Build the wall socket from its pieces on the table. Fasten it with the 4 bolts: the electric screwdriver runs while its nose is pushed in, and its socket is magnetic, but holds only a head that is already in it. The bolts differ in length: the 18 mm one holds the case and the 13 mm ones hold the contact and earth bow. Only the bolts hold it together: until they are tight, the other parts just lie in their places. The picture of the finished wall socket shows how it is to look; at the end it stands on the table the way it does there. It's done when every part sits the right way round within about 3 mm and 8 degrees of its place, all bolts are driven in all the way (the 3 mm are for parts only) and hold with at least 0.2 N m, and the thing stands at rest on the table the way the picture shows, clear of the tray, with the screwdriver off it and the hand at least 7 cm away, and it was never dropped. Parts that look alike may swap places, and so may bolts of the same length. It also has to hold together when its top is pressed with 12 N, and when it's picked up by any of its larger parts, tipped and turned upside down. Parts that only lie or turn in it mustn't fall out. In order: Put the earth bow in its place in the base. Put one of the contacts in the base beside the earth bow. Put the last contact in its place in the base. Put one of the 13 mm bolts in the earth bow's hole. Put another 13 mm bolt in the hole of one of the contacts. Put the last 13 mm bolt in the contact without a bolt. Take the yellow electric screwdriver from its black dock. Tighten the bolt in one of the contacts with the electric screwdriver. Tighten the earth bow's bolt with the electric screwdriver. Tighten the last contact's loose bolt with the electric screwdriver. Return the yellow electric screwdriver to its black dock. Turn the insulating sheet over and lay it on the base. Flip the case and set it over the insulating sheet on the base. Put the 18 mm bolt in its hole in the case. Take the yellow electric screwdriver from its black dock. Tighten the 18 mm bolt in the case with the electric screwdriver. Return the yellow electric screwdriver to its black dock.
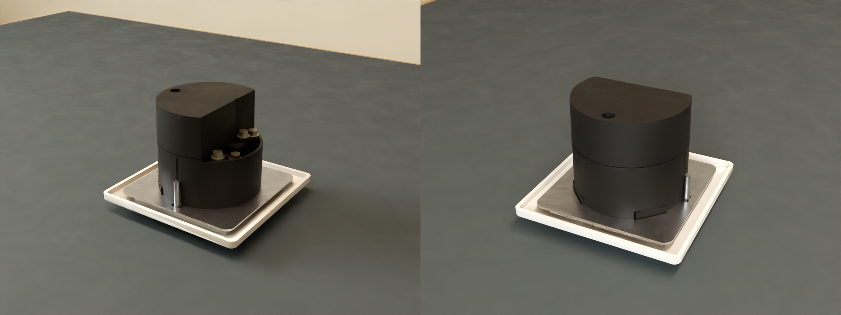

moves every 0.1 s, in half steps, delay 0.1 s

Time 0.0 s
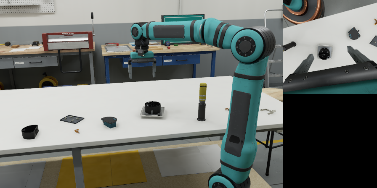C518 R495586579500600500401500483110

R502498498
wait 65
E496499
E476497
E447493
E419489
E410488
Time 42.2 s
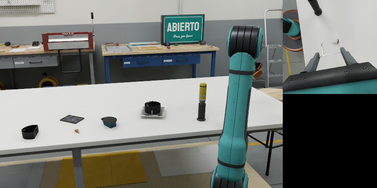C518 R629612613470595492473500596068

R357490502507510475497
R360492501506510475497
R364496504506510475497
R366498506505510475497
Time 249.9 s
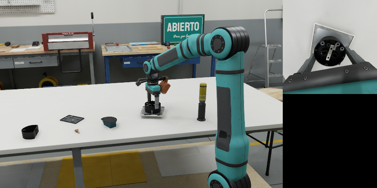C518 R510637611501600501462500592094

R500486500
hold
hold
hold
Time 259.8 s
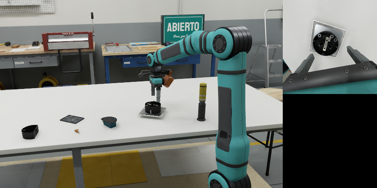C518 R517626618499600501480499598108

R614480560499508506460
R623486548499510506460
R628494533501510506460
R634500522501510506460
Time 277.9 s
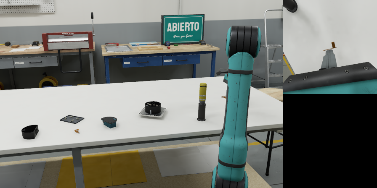C518 R622630623487599498484500599000

R459444525506456485500
R460450521506454485500
R458456521507454486500
R456460520509454484500
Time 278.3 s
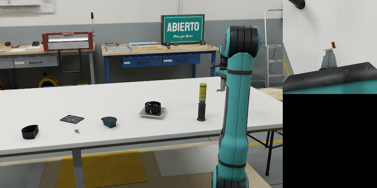C518 R614620629498600499455500590000

R457464518510456485500
R457468513510456488500
R457472511511456488500
R459476512512456489500
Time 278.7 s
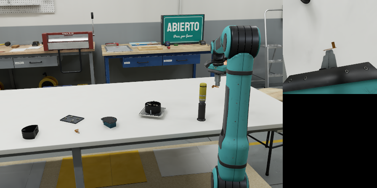C518 R608614632505600504436500577000

R458480513515454490500
R457482513515454489500
R455482511515456490500
R454482511514456492500
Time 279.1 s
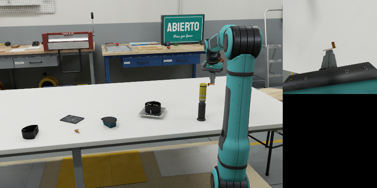C518 R601611634510599514418500557000

R454484509516456495500
R455486508516454496500
R454488505518454496500
R454490502518456496500
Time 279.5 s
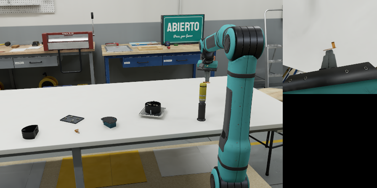C518 R593609636509597524406500534000

R452490501518456497500
R452490504518456498500
R450492506518454499500
R448490504518454500500
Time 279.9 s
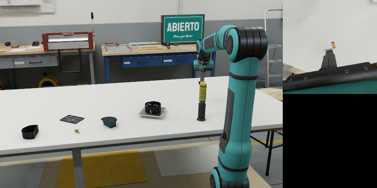C518 R585607637503594535400500508000

R448492505518456504500
R448492503516456505500
R447492504515456506500
R447490503517454505500
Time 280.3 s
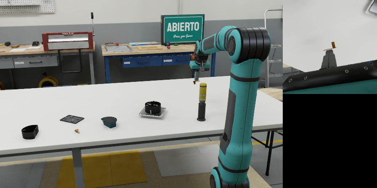C518 R575606638490589544402500479000

R448488502517454506500
R448488500517454507500
R448488501516456509500
R446490501515456510500
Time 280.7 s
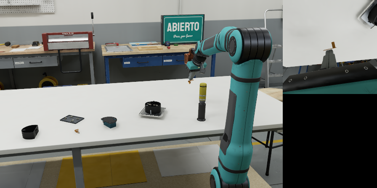C518 R566605639475584548411500454000

R447490500514456512500
R449490498513454513500
R450488497512454514500
R449486496512454513500
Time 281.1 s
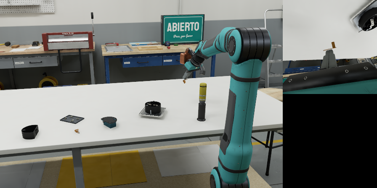C518 R557604639458578546426500432000

R446488495512454514500
R445492496511454515500
R448492495510454515500
R451492495508454516500
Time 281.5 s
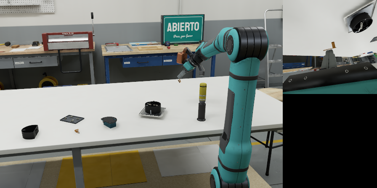C518 R549602639443573538444500417000

R452492493506454518500
R451494491505454518500
R450496489503456518500
R449498486503456516500
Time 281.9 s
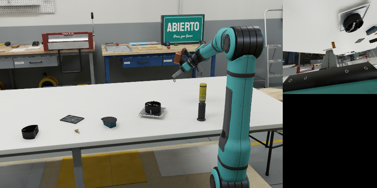C518 R541601638429566524468500405000

R450500483502454516500
R451504482502454518500
R453506480499454518500
R455508481497454518500
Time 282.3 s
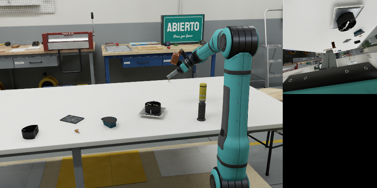C518 R532602636419558506493500400000

R456512478496454518500
R455518475497454518500
R457522472496454518500
R457526469495454515500
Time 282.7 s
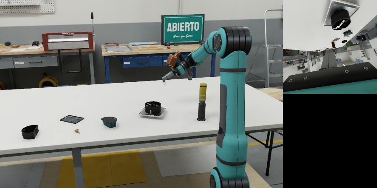C518 R524604632415548480523500403000

R459532468492454514500
R459540465490454516500
R458548461491454516500
R458552455490454515500
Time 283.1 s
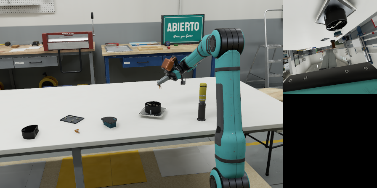C518 R517609628418541459544499410000

R460556454490454513500
R464558457489458512500
R471552465490466510500
R478542473492474506500
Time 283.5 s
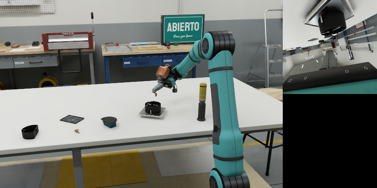C518 R510619621429532437566500425000

R488526483
R493514490
hold
R499502499
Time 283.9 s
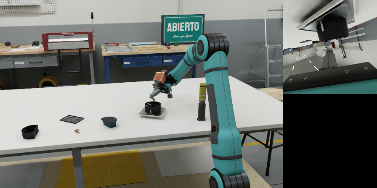C518 R507625617436527429574499433000

hold
hold
R501498499
hold
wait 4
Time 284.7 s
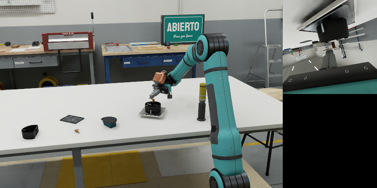C518 R507625617436527428574499433000

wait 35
R501500499
R501502499499498501500
R504506499
R503506500500498503500
R501506499
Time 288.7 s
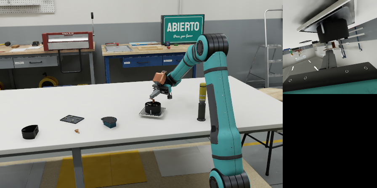C518 R507626617436527428575499433000

R500504497
R500504497
R500504497
R501504499
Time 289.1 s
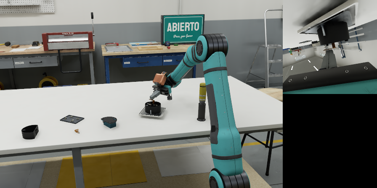C518 R507627617436526428575500434000

R501504499
R501504499
R500506497
R500508497
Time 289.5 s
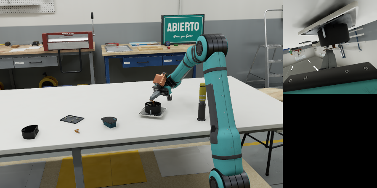C518 R507628617436526428575500434000

R500510497
R500508500
R500506500
R500506500
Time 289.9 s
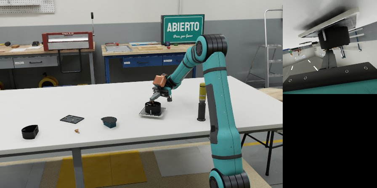C518 R507630617436526428575500434000

R501506499
R501504499
R501504499
hold
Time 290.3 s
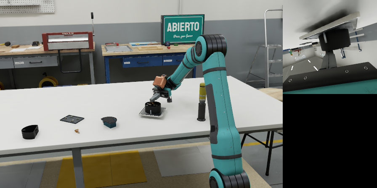C518 R507632617436526428575500434000

R500502497
R501498499
hold
hold
hold
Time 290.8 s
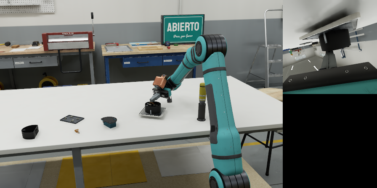C518 R507632617436526428575500434000

hold
hold
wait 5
R501498499500500500514
R501498499500500500509
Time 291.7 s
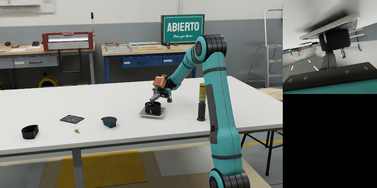C518 R507632617436526428575500434000

hold
hold
R501494499
R501490499
R503480503500500500509
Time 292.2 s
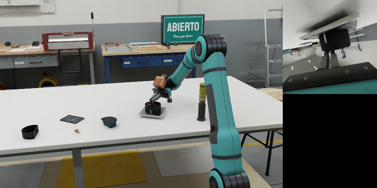C518 R507632617436526428575500434008

R507470507
R511466512
R512468511
R509476508
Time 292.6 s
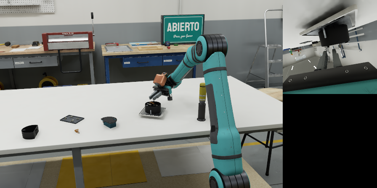C518 R508628619436526428575500434017

hold
hold
hold
hold
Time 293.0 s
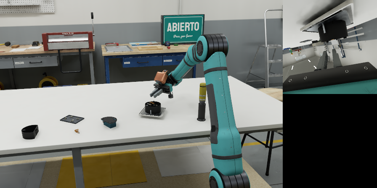C518 R509625620436526428575500434017

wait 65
R501498499500500500493
R493500493503500497500
R483500483506500495500
R459500467513498488500
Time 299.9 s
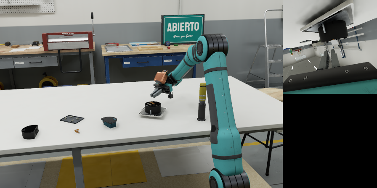C518 R509625620436527428575499434010

R436500453521498481500
R416504438528500475500
R404506430533500471500
R397512428536500471500
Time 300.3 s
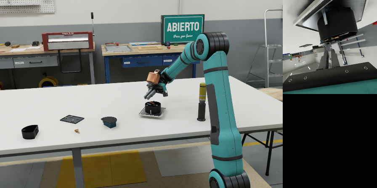C518 R498626612441542431575499434010

R393518429536500471500
R390522432536500471500
R391520430535500470500
R396516429535500470500
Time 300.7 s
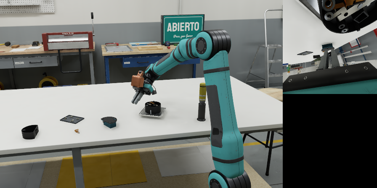C518 R477630598452567443576499435010

R400514428536500471500
R402514426536500471500
R402512426536500471500
R402512426536500471500
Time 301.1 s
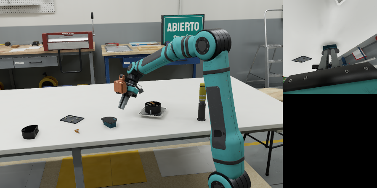C518 R462633588464583457576499435010

R400514428536500471500
R400516428536500471500
R399516429536500471500
R400516430536500471500
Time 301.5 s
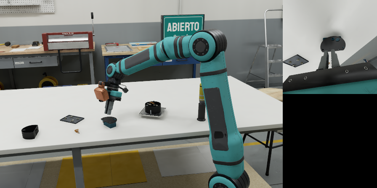C518 R445636576480595476576499435010

R399516432535500473500
R399516432533500471500
R396518431533500471500
R397520433533500471500
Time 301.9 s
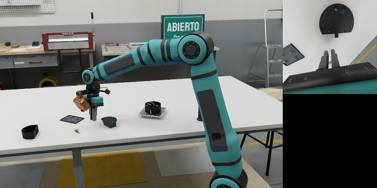C518 R427639564497600495576499435010

R403520436533500474500
R420518447527498479500
R442514458519498486500
R467508473511500491500
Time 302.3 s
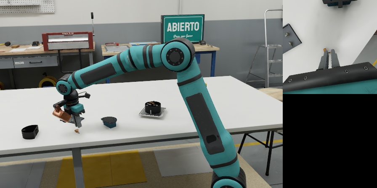C518 R410643554513598514576499435010

hold
hold
hold
hold
hold
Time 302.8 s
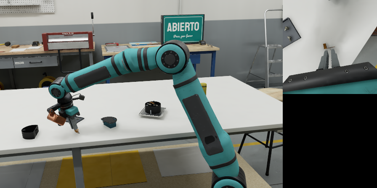C518 R408644552515598516576499435010

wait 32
R502498499
R502502499
R502506496
R502512496
R500518494501500502500
R502522496
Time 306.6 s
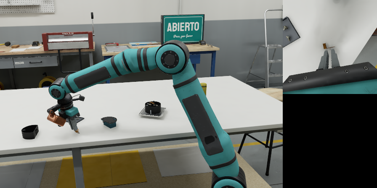C518 R408645552515598516576499435010

R500522497
R502518499
R503512500
R504506499
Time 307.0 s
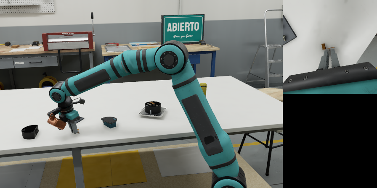C518 R408649551514598517576500435010

R506502500
hold
hold
R502498499500500500503
